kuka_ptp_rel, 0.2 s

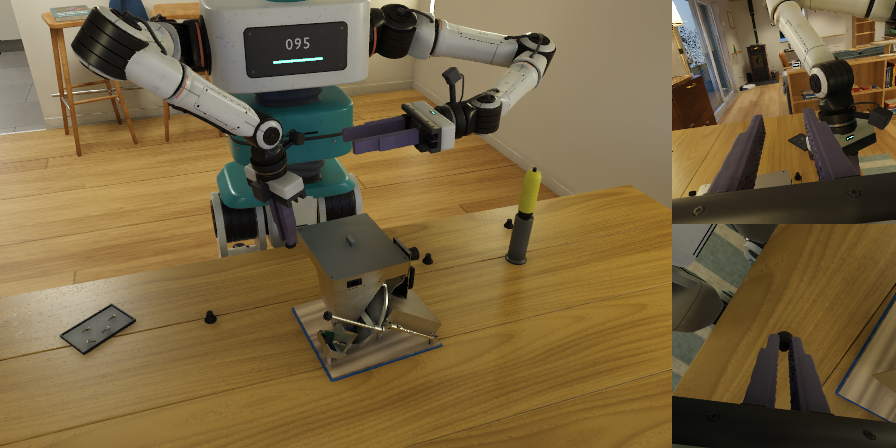R joints 109 18 -132 134 -101 40 -4, 242 -56 92, -9 18 -98, 89 45 0, 12. L joints 60 73 -75 125 -13 37 -95, 349 50 342, 2 -100 -7, -100 -2 0, 44. Torso joints 385. Base. Camera 1229 -258 753, -81 25 -53, 30 96 0

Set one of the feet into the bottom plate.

R: PTP_REL {A1 2.15, A2 15.19, A3 0.82, A4 1.03, A5 14.96, A6 -5.43, A7 -19.37}
R: GRIP(9.5)
L: PTP_REL {A1 0.06, A2 -0.10, A3 -0.04, A4 -0.07, A5 -0.07, A6 -0.03, A7 0.11}
